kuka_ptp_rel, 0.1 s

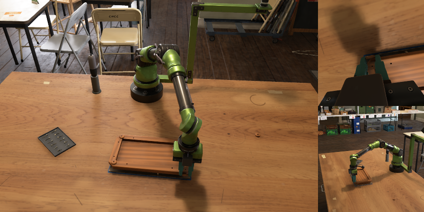R joints -24 57 -10 55 -14 81 -6, 540 188 56, 0 0 -100, -4 -100 0, 21. Camera 1166 121 830, -79 -4 -61, -6 100 1

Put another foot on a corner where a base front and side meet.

PTP_REL {A1 0.01, A2 -0.15, A3 0.04, A4 0.55, A5 0.16, A6 -0.50, A7 0.12}
GRIP(17.4)
